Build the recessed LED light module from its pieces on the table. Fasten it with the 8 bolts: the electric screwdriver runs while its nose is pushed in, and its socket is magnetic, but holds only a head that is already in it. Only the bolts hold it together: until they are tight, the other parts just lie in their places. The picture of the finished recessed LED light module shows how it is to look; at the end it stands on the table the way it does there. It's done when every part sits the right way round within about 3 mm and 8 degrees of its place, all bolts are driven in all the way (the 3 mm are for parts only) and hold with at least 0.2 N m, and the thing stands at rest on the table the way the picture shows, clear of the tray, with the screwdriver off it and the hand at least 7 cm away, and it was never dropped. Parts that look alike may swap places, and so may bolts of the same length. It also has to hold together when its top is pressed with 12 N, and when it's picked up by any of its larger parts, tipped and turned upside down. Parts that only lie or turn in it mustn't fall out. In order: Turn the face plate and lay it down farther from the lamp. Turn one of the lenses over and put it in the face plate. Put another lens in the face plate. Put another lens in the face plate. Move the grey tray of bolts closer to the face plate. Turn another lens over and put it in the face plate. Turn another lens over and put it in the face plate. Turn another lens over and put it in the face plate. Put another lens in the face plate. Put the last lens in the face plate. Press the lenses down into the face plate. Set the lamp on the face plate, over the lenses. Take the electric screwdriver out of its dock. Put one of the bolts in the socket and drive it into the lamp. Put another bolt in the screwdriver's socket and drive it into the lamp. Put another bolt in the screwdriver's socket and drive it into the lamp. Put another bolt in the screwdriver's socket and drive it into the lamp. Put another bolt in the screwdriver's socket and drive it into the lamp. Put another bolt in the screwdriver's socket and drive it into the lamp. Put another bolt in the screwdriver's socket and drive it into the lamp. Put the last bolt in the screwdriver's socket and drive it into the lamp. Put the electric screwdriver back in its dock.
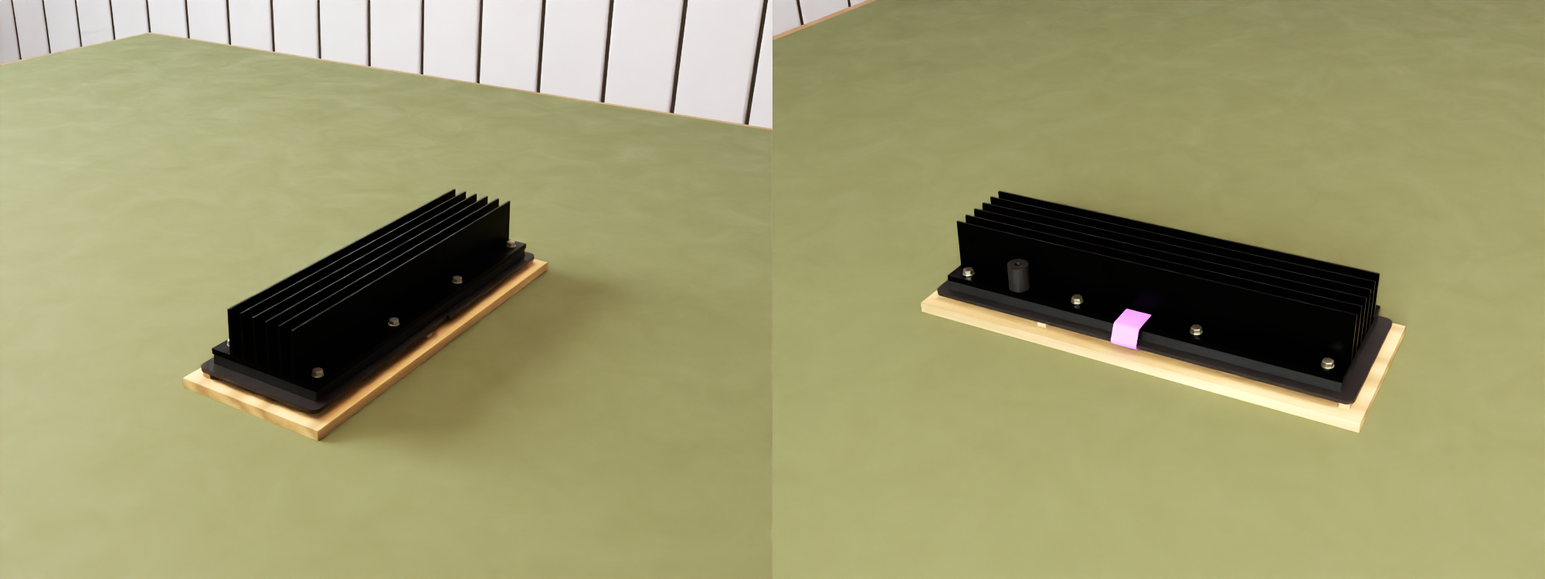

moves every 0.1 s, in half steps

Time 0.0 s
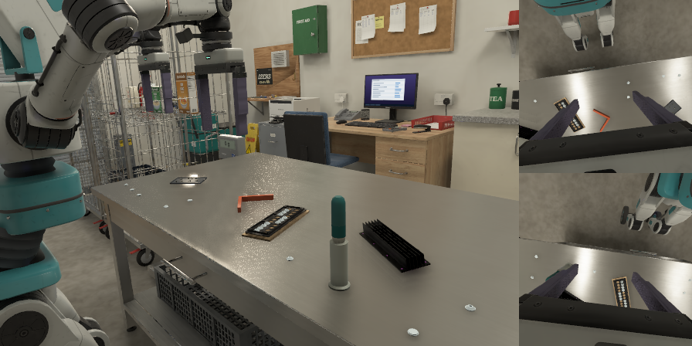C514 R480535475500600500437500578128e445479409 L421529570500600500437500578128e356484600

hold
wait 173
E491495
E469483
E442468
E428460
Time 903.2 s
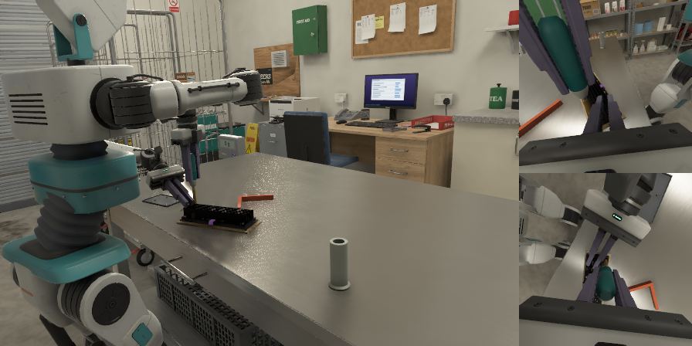C514 R441587575500600500544500590031e493513521 L439605565561546436427500431012e326551610

hold
hold
hold
hold
hold
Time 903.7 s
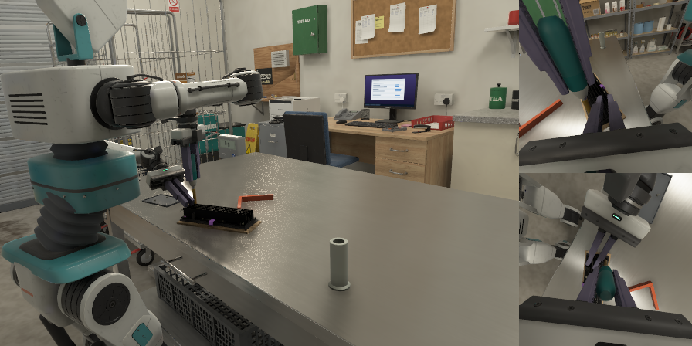C514 R442587575500600500544500590031e493513521 L439605565561546436427500431012e326551610

hold
hold
hold
hold
hold
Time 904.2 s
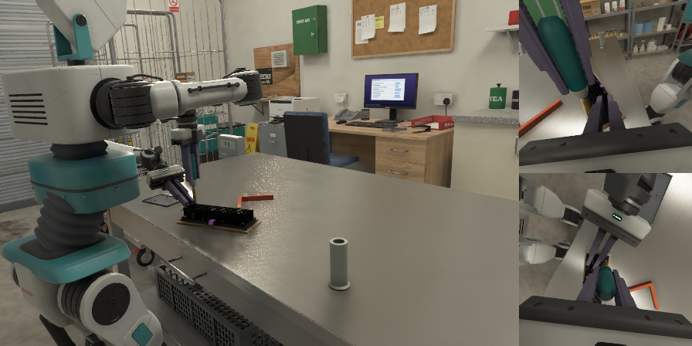C514 R442587575500600500544500590031e493513521 L439605565561546436427500431012e326551610

hold
hold
hold
hold
hold
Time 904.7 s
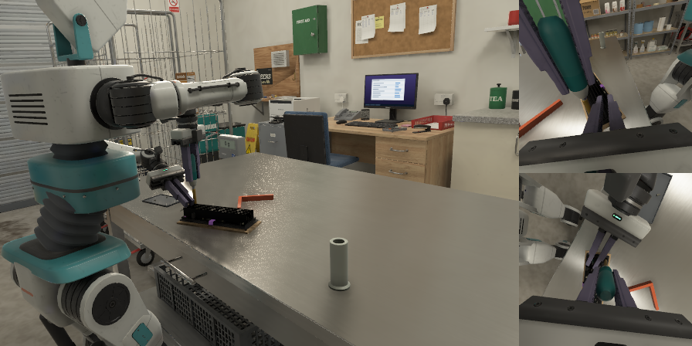C514 R442587575500600500544500590031e493513521 L439605565561546436427500431012e326551610

hold
hold
hold
hold
hold
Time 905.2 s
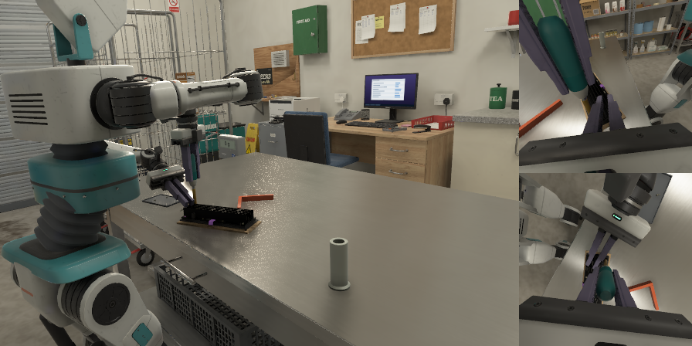C514 R442587575500600500544500590031e493513521 L439605565561546436427500431012e326551610

hold
hold
hold
hold
hold
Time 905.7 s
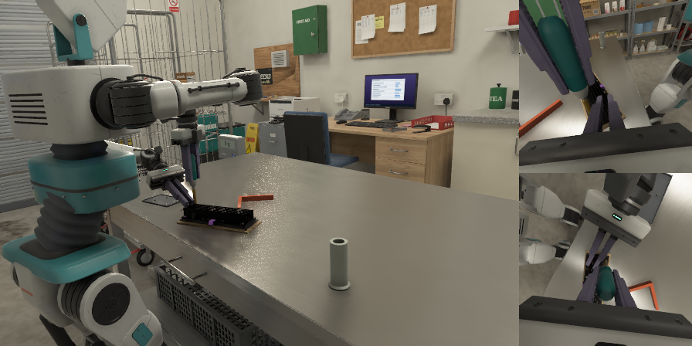C514 R442587575500600500544500590031e493513521 L439605565561546436427500431012e326551610

hold
hold
hold
hold
hold
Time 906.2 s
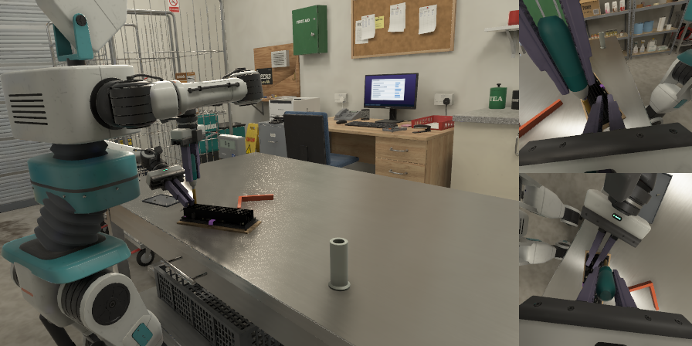C514 R442587575500600500544500590031e493513521 L439605565561546436427500431012e326551610

hold
hold
hold
hold
hold
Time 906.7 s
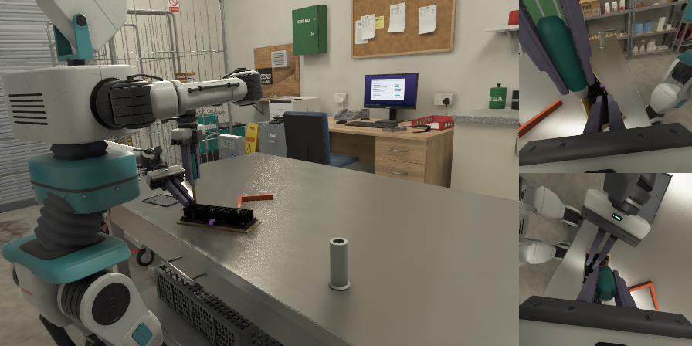C514 R442587575500600500544500590031e493513521 L439605565561546436427500431012e326551610

hold
hold
hold
hold
hold
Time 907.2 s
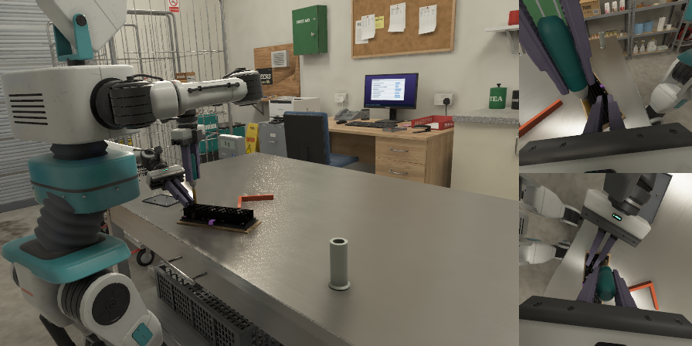C514 R442587575500600500544500590031e493513521 L439605565561546436427500431012e326551610

hold
hold
hold
hold
hold
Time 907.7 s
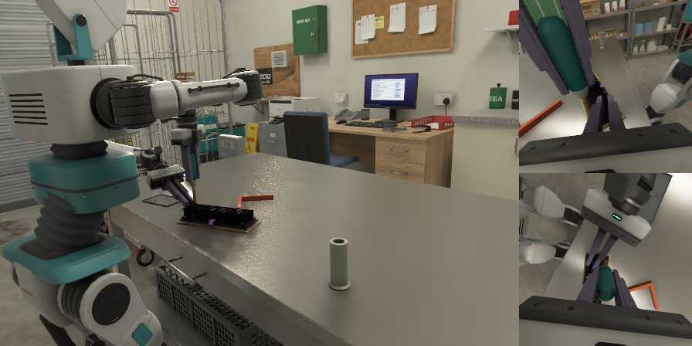C514 R442587575500600500544500590031e493513521 L439605565561546436427500431012e326551610

hold
hold
hold
hold
hold
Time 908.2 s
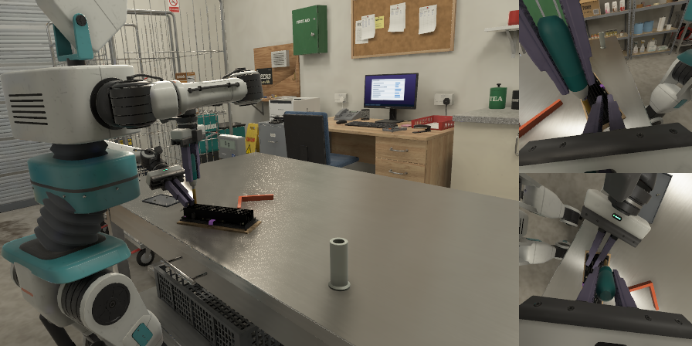C514 R442587575500600500544500590031e493513521 L439605565561546436427500431012e326551610

hold
hold
hold
hold
hold
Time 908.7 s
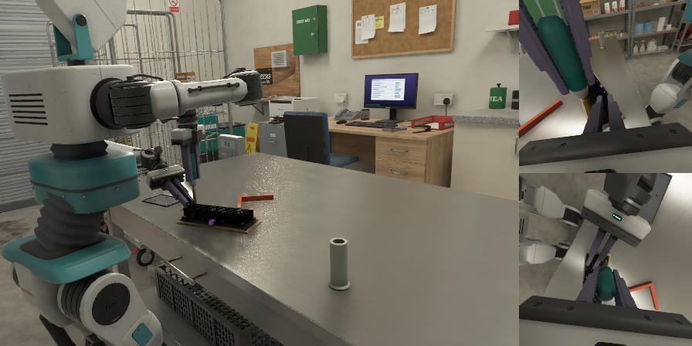C514 R441587575500600500544500590031e493513521 L439605565561546436427500431012e326551610

hold
hold
hold
hold
hold
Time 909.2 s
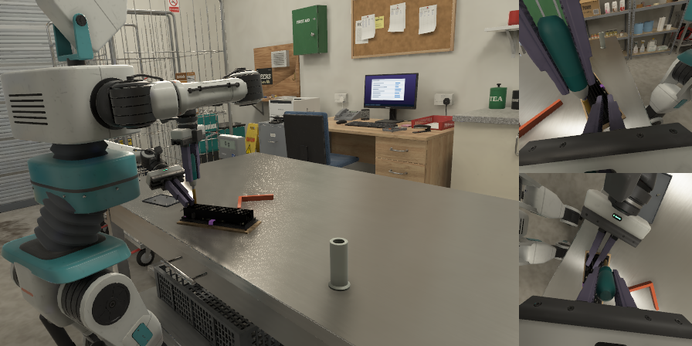C514 R441587575500600500544500590031e493513521 L439605565561546436427500431012e326551610

hold
hold
hold
hold
hold
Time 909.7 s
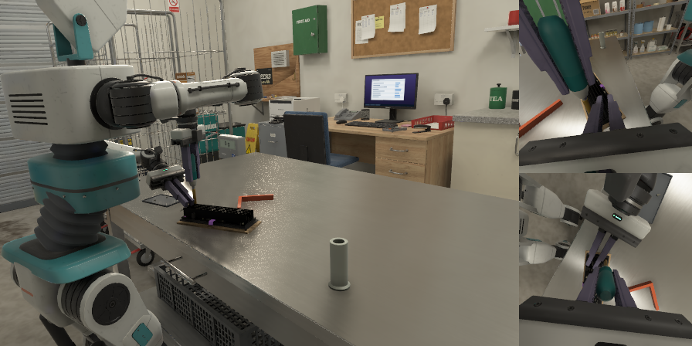C514 R441587575500600500544500590031e493513521 L439605565561546436427500431012e326551610

hold
hold
hold
hold
hold
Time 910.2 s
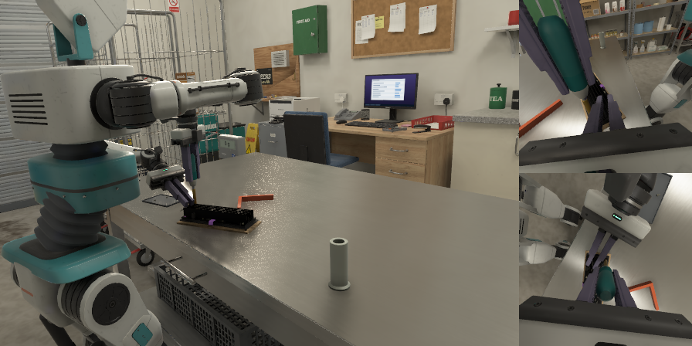C514 R441587575500600500544500590031e493513521 L439605565561546436427500431012e326551610

hold
hold
hold
hold
hold
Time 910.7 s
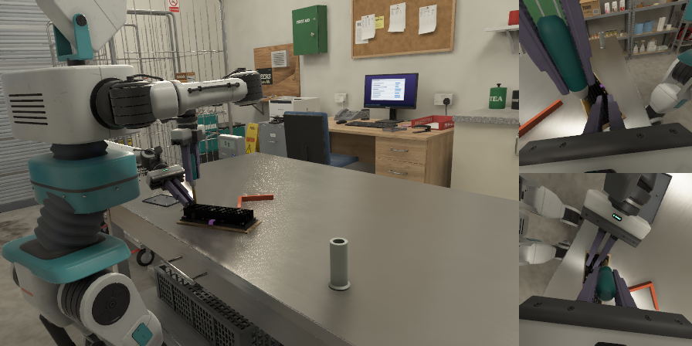C514 R441588575500600500544500590031e493513521 L439605565561546436427500431012e326551610

hold
hold
hold
hold
hold
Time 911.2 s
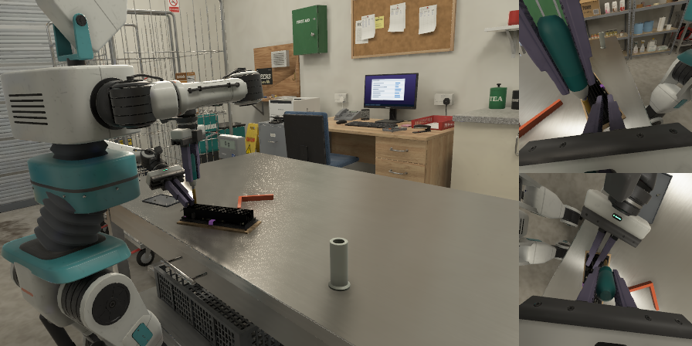C514 R441588575500600500544500590031e493513521 L439605565561546436427500431012e326551610

hold
hold
hold
hold
hold
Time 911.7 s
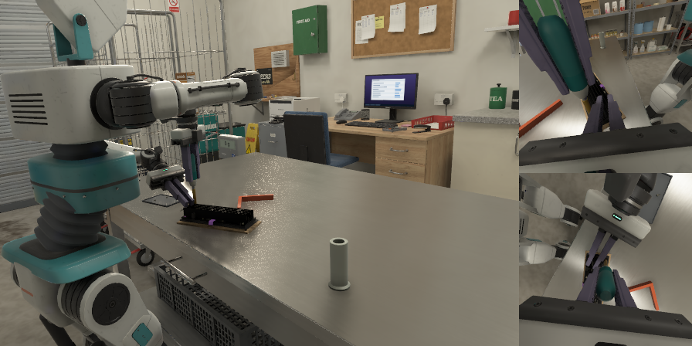C514 R441588575500600500544500590031e493513521 L439605565561546436427500431012e326551610

hold
hold
hold
hold
hold
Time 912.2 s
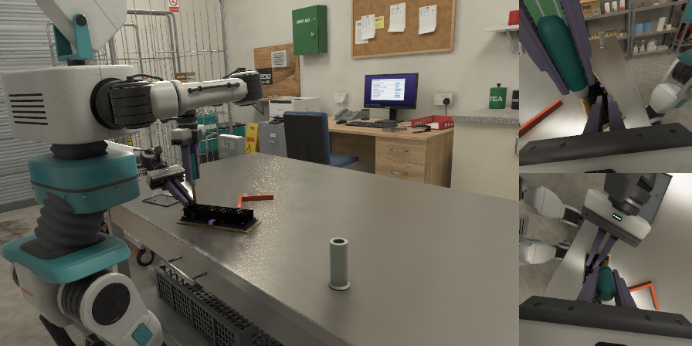C514 R441588575500600500544500590031e493513521 L439605565561546436427500431012e326551610

hold
hold
hold
hold
hold
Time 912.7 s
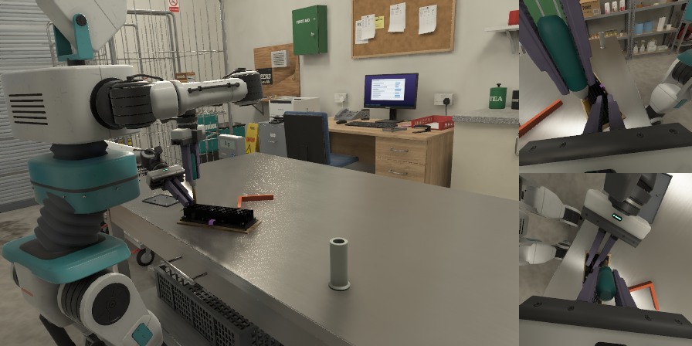C514 R441588575500600500544500590031e493513520 L439605565561546436427500431012e326551610

hold
hold
hold
R503508500
R502506499
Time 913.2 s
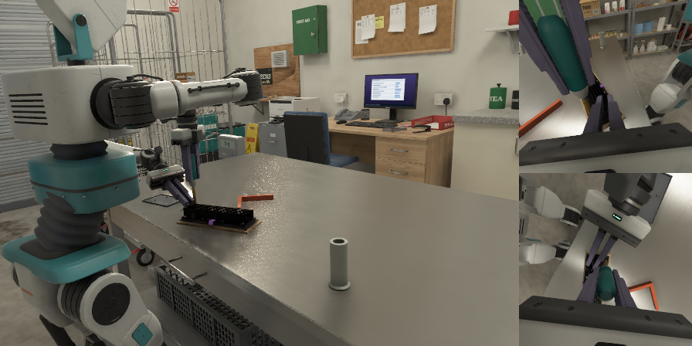C514 R441588575500600500544500590030e493513521 L439605565561546436427500431012e326551610

R502506499
hold
hold
hold
hold
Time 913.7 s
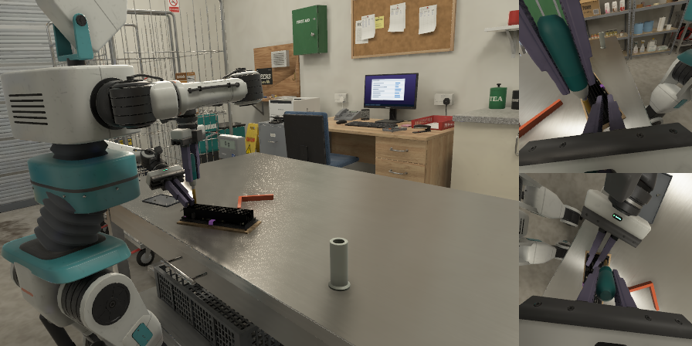C514 R441588575500600500544500590030e493513520 L439605565561546436427500431012e326551610

hold
hold
hold
hold
hold
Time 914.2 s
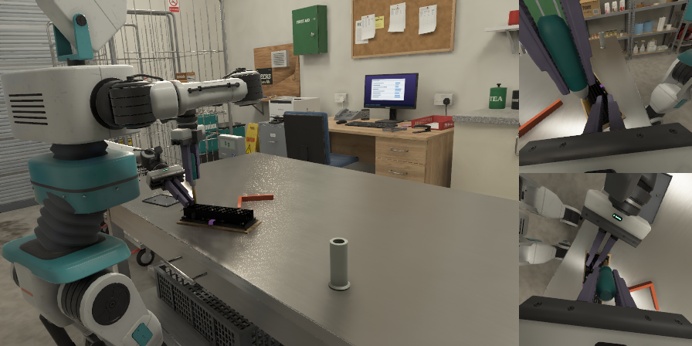C514 R441588575500600500544500590030e493513520 L439605565561546436427500431012e326551610

hold
hold
hold
hold
hold
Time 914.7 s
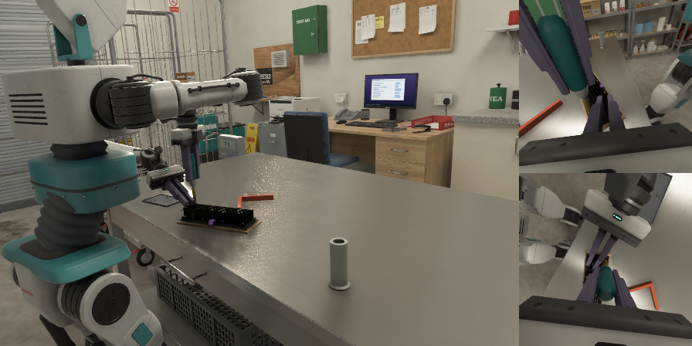C514 R441588575500600500544500590030e493513520 L439605565561546436427500431012e326551610

hold
hold
hold
hold
hold
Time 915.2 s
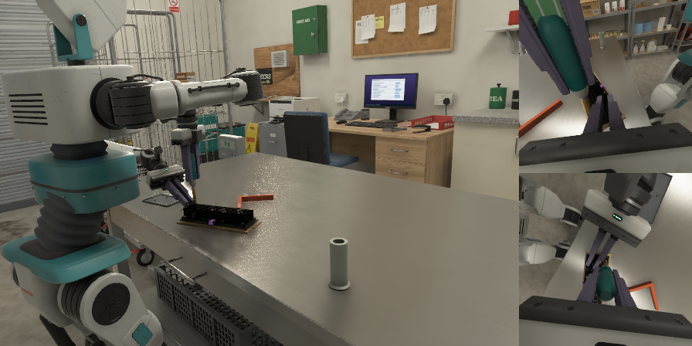C514 R441588575500600500544500590030e493513520 L439605565561546436427500431012e326551610

hold
hold
hold
hold
hold
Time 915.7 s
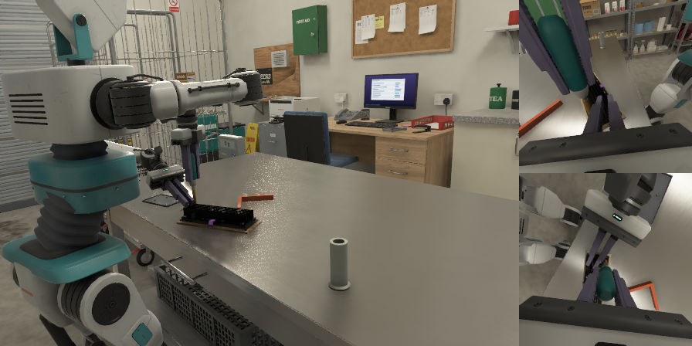C514 R441588575500600500544500590030e493513520 L439605565561546436427500431012e326551610

hold
hold
hold
hold
hold
